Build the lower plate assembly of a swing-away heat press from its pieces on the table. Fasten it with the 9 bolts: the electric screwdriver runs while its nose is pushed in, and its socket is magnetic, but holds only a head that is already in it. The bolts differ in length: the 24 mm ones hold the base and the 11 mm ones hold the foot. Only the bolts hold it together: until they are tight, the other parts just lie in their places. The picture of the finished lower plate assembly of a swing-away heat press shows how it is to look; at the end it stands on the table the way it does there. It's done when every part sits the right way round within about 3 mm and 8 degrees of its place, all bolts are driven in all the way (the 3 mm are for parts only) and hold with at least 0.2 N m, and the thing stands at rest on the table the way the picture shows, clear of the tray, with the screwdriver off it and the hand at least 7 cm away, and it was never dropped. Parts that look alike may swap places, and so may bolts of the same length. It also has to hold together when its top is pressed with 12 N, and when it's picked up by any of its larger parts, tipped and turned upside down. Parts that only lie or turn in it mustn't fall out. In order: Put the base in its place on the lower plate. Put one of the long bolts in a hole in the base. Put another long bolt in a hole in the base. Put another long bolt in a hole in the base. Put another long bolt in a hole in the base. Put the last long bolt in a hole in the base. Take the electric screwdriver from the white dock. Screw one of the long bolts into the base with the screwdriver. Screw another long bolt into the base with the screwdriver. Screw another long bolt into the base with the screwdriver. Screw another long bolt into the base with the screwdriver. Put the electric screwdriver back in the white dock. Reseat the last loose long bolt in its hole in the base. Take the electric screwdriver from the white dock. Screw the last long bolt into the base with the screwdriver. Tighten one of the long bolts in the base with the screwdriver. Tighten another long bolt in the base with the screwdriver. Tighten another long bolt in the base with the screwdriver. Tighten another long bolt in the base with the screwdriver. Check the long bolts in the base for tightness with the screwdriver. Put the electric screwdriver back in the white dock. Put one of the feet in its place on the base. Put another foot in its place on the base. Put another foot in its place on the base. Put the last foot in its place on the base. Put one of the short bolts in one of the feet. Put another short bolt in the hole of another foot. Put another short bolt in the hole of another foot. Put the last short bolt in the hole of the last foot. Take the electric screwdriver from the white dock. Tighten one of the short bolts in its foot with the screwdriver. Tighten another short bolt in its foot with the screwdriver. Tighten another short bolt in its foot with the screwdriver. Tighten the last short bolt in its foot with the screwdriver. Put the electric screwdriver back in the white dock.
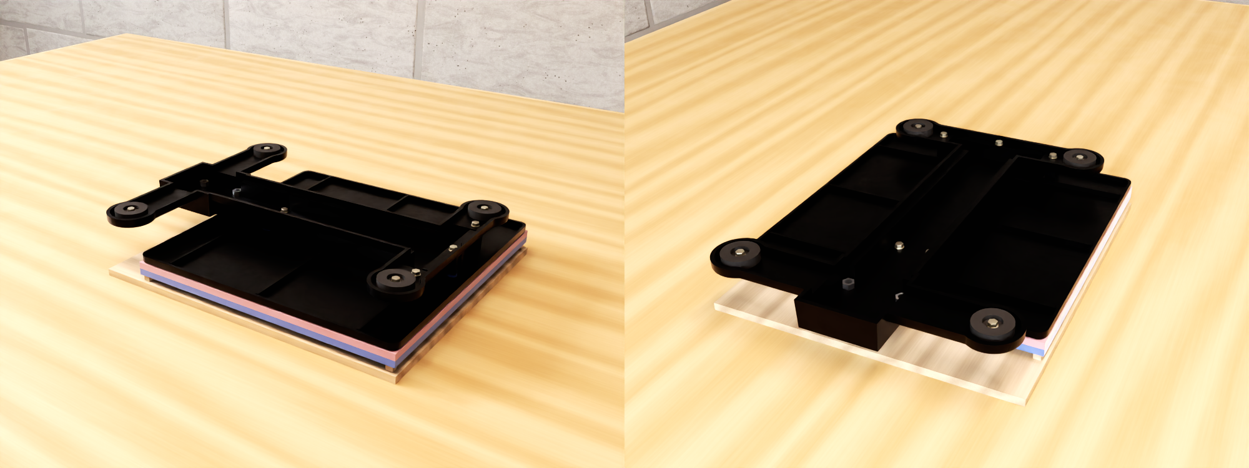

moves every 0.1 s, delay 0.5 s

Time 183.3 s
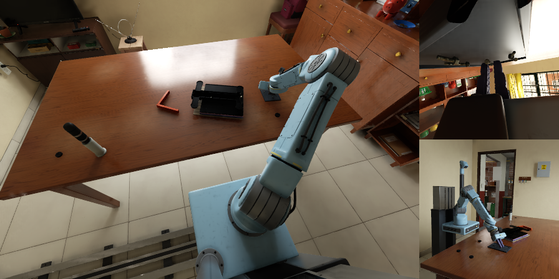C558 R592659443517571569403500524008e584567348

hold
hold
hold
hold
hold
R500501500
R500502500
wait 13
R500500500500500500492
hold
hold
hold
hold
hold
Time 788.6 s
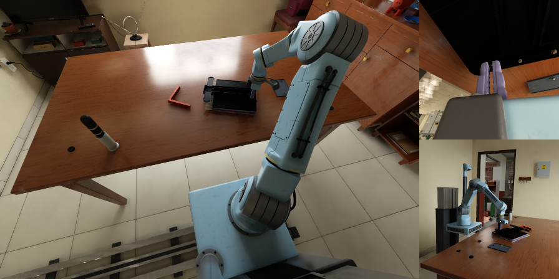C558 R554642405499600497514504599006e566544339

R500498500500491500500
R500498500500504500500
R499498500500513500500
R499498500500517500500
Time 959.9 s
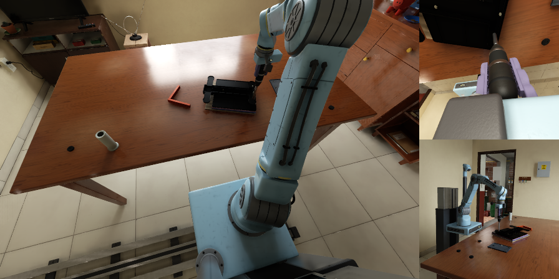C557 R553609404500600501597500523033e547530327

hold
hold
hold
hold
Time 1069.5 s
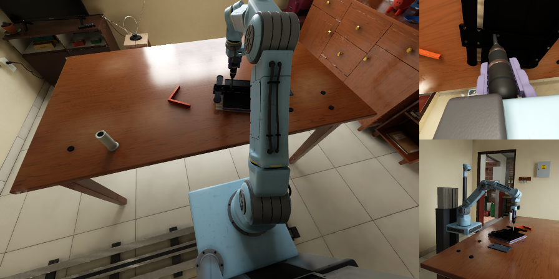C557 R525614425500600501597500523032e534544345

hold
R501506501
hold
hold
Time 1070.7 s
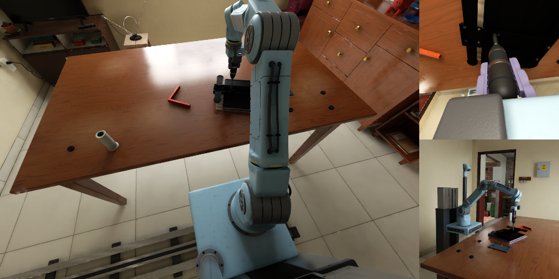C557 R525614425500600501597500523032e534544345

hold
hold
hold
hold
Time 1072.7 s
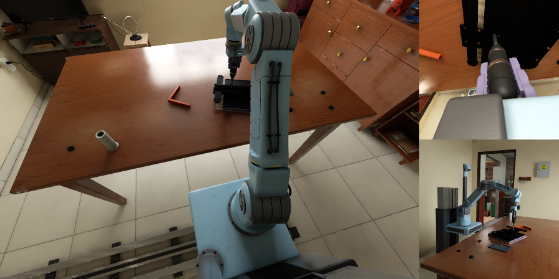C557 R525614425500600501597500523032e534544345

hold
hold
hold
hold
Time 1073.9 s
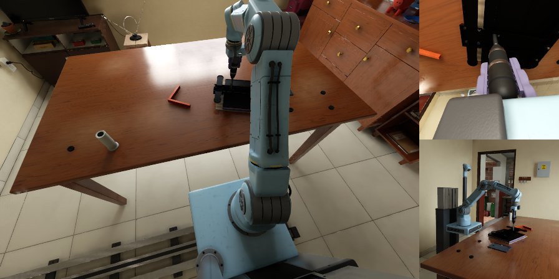C557 R525614425500600501597500523032e534544345

R501498501
R501492500
R500486500
R500480500
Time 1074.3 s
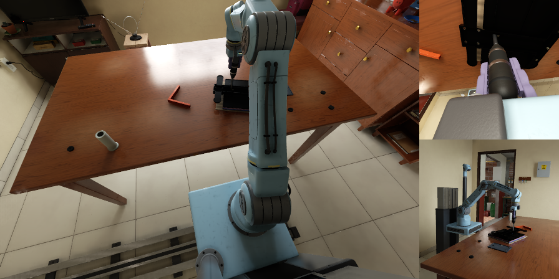C557 R525613425500600501597500523032e531544345

R498480500
R498490500
R499502499
R500506500
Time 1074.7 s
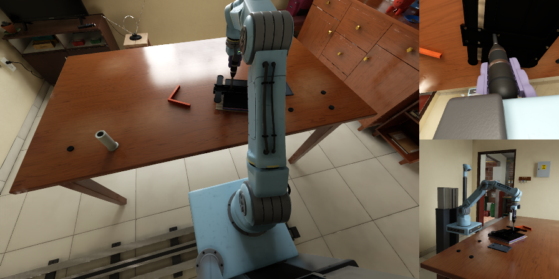C558 R526610425500600500597500523032e531544344

R500503500
hold
hold
hold
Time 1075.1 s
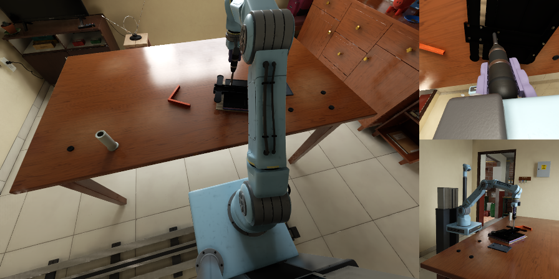C558 R525606425500600500597500523032e530543344

hold
hold
hold
hold
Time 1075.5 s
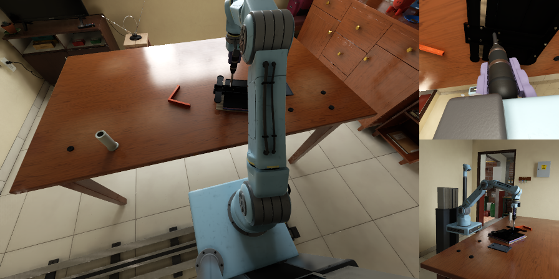C558 R525607425500600500597500523032e530543344

hold
hold
hold
hold
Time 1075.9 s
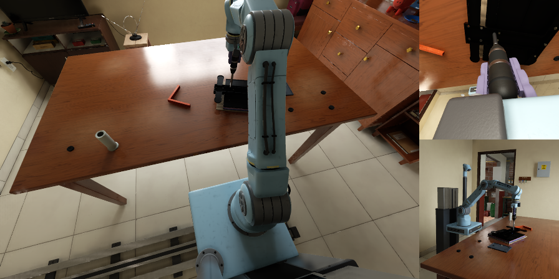C558 R525607425500600500597500523032e530543344

hold
hold
hold
hold
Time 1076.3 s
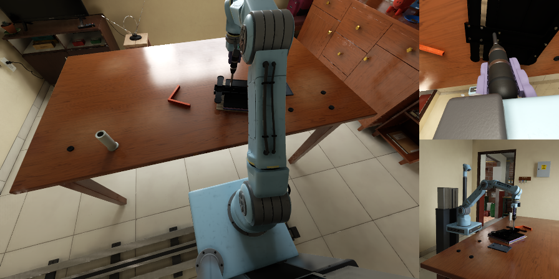C558 R525607425500600500597500523032e530543344

hold
hold
hold
hold
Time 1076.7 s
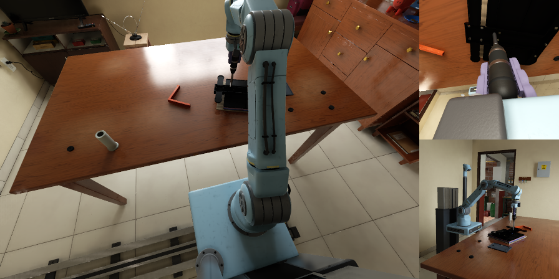C558 R525607425500600500597500523032e530543344

hold
hold
hold
hold
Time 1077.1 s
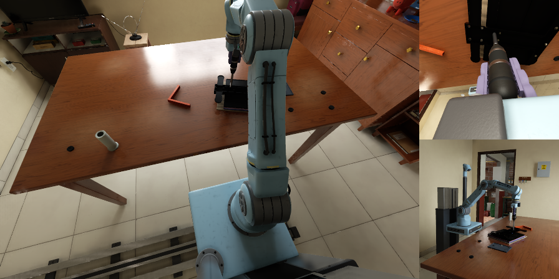C558 R525607425500600500597500523032e530543344

hold
hold
hold
hold
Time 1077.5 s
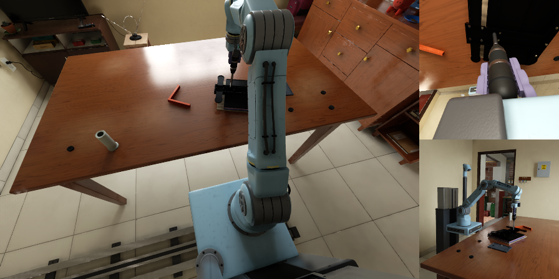C558 R525607425500600500597500523032e530543344

hold
hold
hold
hold
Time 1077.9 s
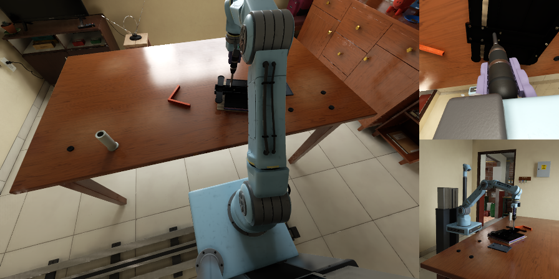C558 R525607425500600500597500523032e530543344

R502499500
R505499500
R508500499
R510500499
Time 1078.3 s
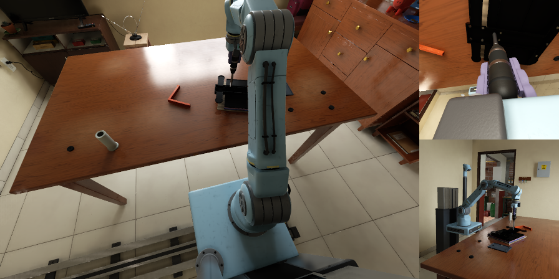C558 R525607425500600500597500523032e530543344

R510500499
R508502499
R505504499
R502505500
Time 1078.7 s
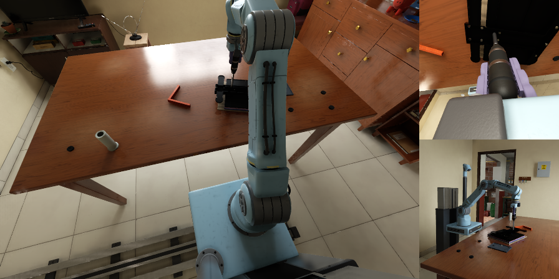C558 R527607424500600500597500523032e531543344

R501504500
hold
hold
R500499500
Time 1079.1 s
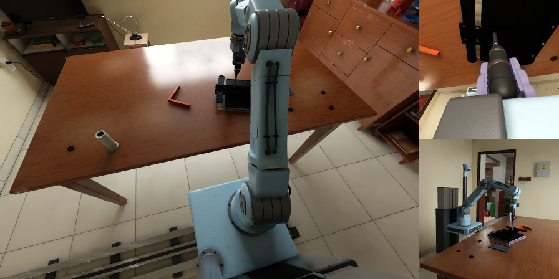C558 R530609424500600500597500523032e533543344

hold
hold
hold
hold
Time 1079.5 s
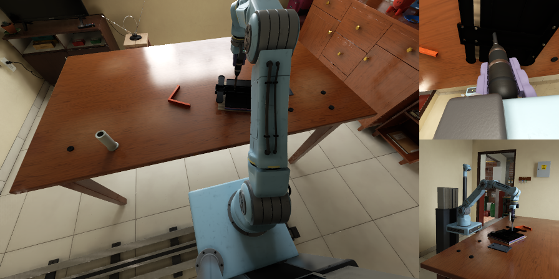C558 R531610424500600500597500523032e533543344

hold
hold
hold
hold
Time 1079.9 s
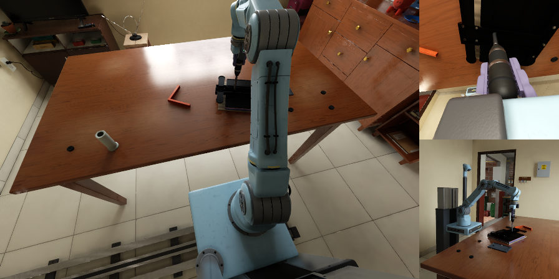C558 R531610424500600500597500523032e533543344

hold
hold
R500500500
R501502500
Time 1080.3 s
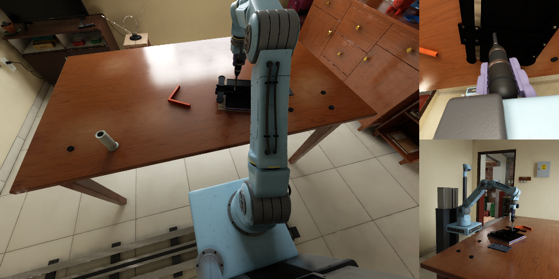C558 R531610424500600500597500523032e533543344

R502504501
R501505501
R500506500
R500507500
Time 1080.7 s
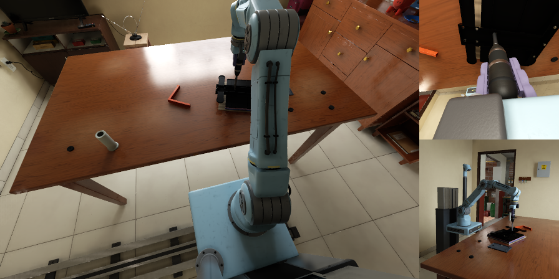C558 R531610424500600500597500523032e533543344

R500506500499500500500
hold
hold
R500505499
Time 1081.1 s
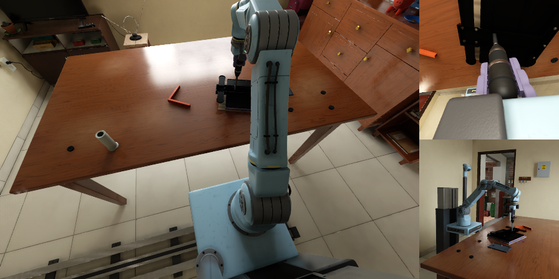C557 R531612425500600501597500523032e533544344

hold
R501506499
hold
R501506500
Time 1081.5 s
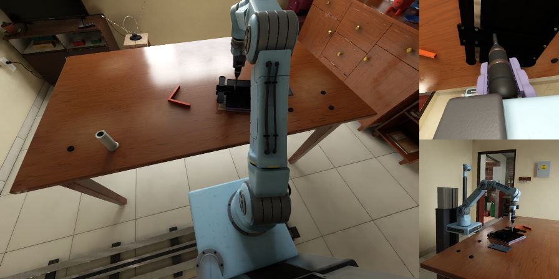C557 R531612425500600501597500523032e533544345

R501505500
hold
hold
hold
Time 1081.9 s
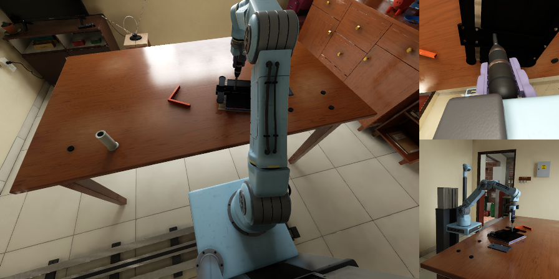C557 R531612425500600501597500523032e533544345

hold
hold
hold
R501506500
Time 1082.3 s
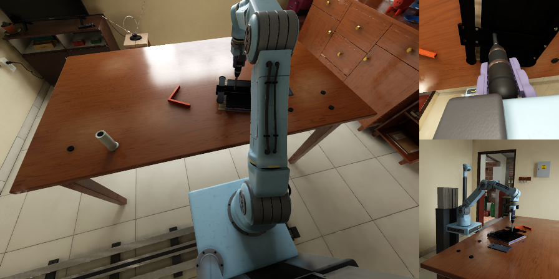C557 R531612425500600500597500523032e533544345

hold
hold
hold
hold
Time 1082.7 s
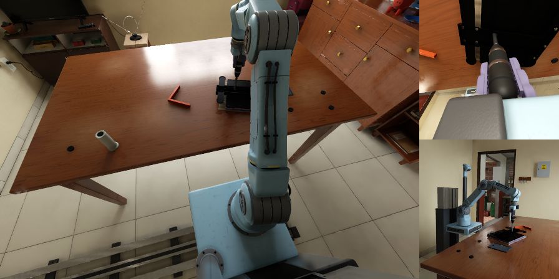C557 R531612425500600500597500523032e533544345

hold
hold
hold
R502506500
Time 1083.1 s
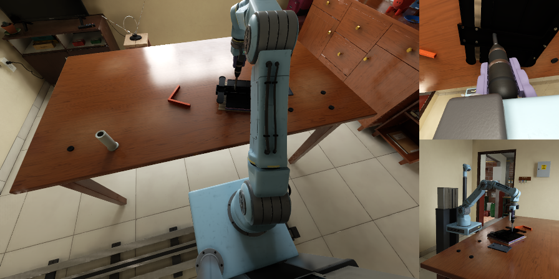C557 R531612425500600500597500523032e533544345

hold
R501503500
R502505500
hold
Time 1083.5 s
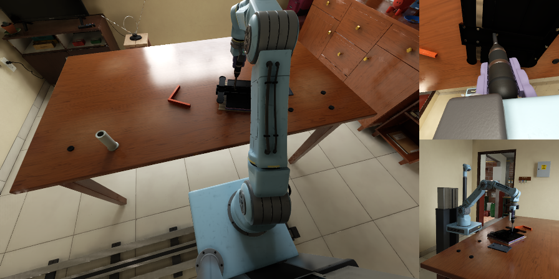C558 R531613425498600500597502523032e533544345

R502504500
R502505500
hold
hold
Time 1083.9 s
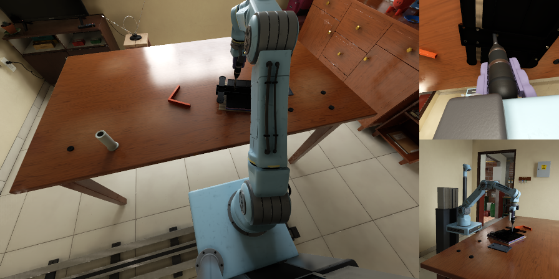C557 R531614425499600500597501523032e533544345

R502505499
hold
R502505500
hold
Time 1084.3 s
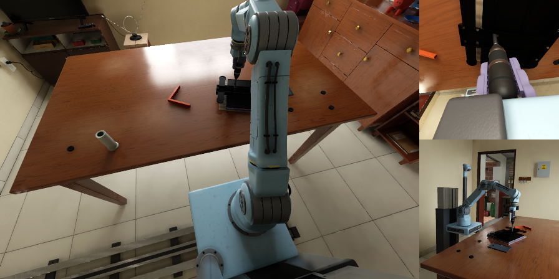C557 R531614425499600500597501523032e533544345

hold
R502505499
R501506500
hold
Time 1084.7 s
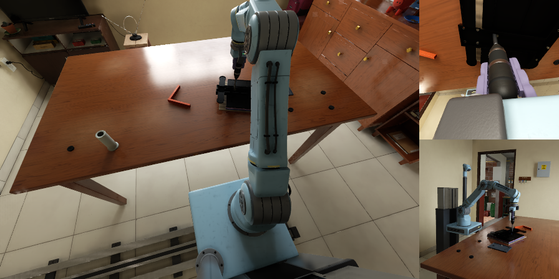C557 R531614425499600500597501523032e533544345

hold
hold
hold
hold
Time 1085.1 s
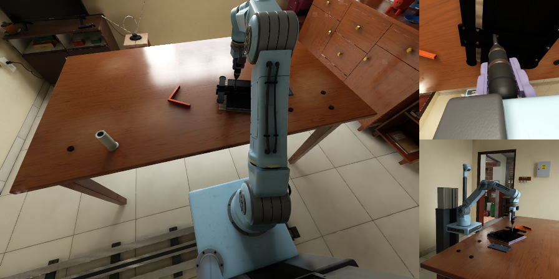C557 R531614425499600500597501523032e533544345

hold
hold
hold
hold
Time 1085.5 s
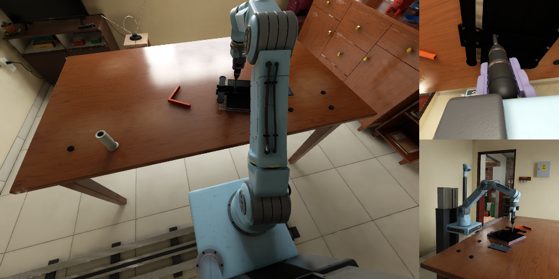C557 R531614425499600500597501523032e533544345

hold
R501506500
hold
hold
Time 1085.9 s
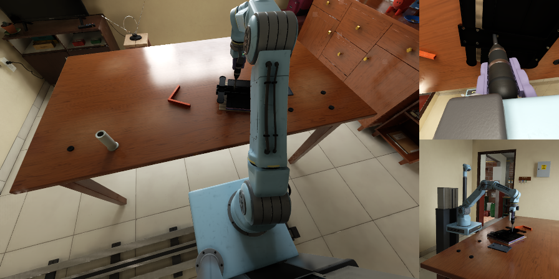C557 R531614425499600500597501523032e533544345

hold
R502505499
hold
hold
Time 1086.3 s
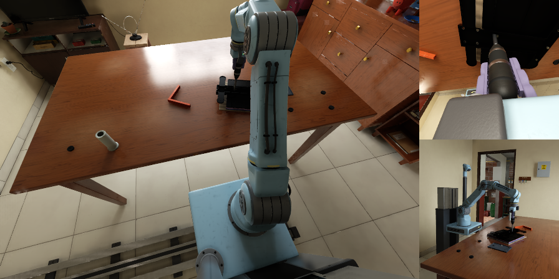C557 R531614425500600500597500523032e533544345

hold
R501506500
hold
hold
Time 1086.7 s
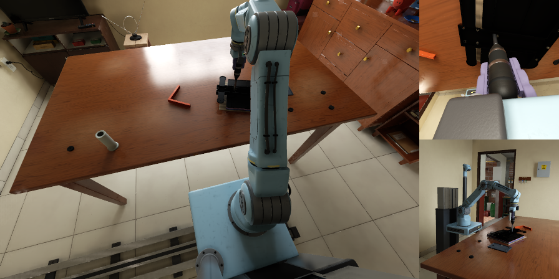C557 R531614425499600501597501523032e533544345

R501505500
hold
hold
hold
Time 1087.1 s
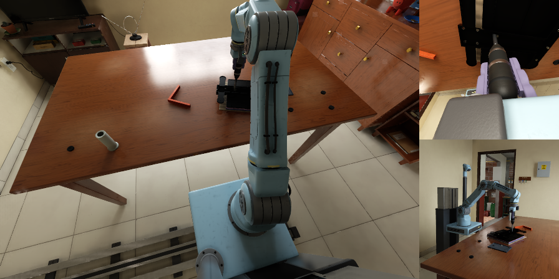C557 R531614425500600500597500523032e533544345

hold
hold
hold
hold
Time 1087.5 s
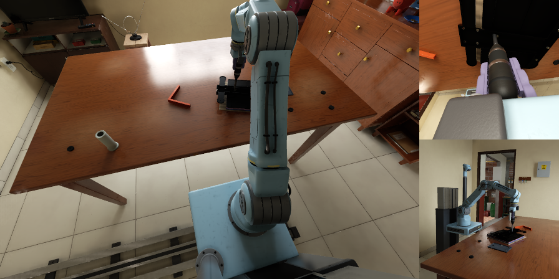C557 R531614425500600500597500523032e533544345

hold
R501506500
hold
hold
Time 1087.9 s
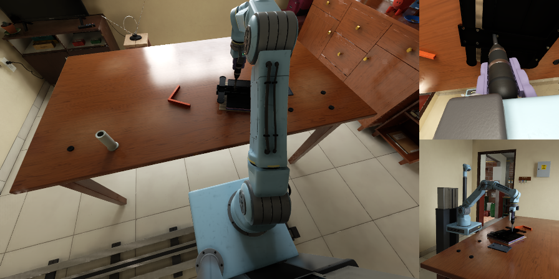C557 R531614425500600500597500523032e533544345

hold
hold
hold
R501505500
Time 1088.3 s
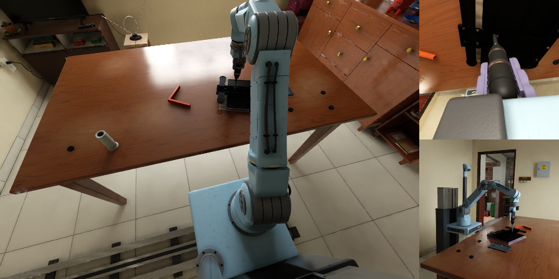C557 R531614425500600500597500523032e533544345

hold
hold
hold
hold
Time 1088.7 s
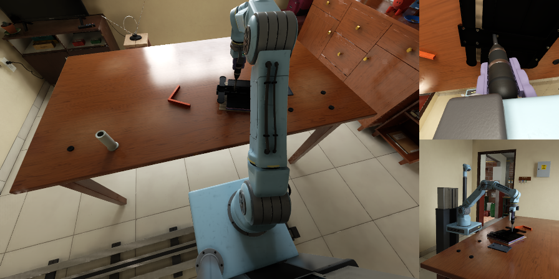C557 R531614425500600500597500523032e533544345

hold
hold
hold
hold
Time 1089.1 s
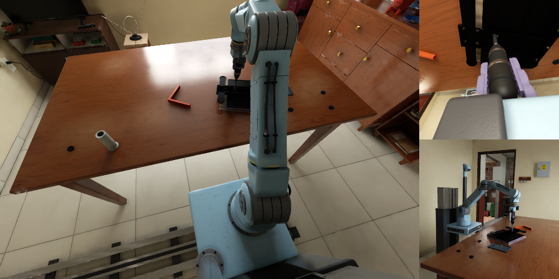C557 R531614425500600500597500523032e533544345

hold
hold
hold
R500504499
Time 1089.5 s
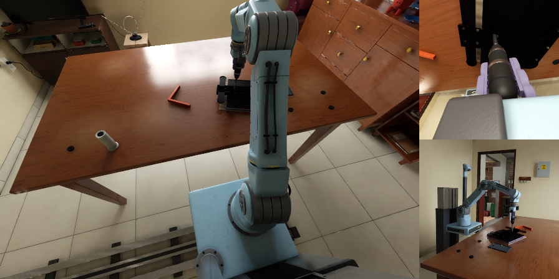C557 R531614425500600500597500523032e533544345

R500501499
R501496500
R501492500
R501487500
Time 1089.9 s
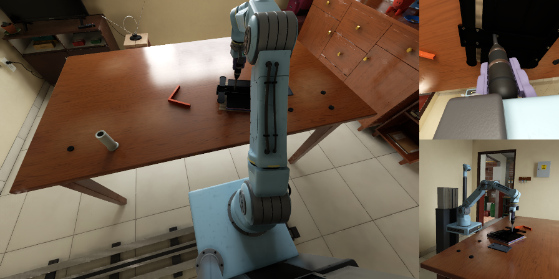C557 R531614425500600500597500523032e533544345

R500481499
R499481500
R500485500
R501490500
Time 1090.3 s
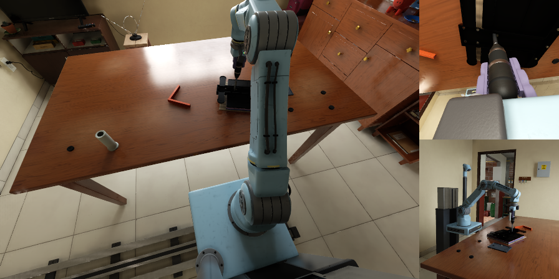C558 R531612424500600500597501523032e533544345

R501494500
hold
R500499500
hold
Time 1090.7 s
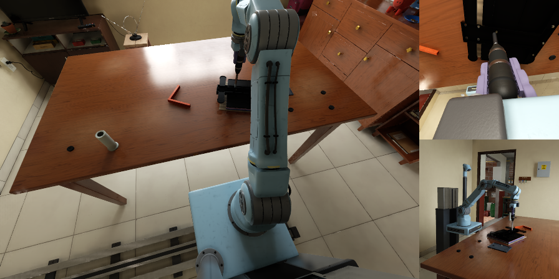C558 R531606424500600500597500523032e533543344

hold
hold
hold
hold
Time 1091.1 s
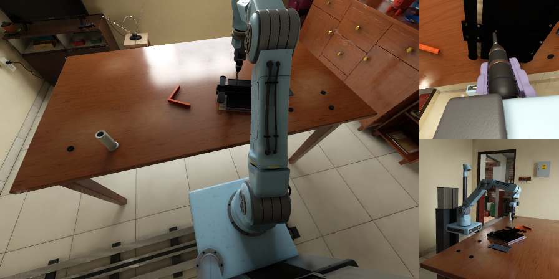C558 R531604424500600500597500523032e533543344

hold
R499499500
R494497499
R486495499
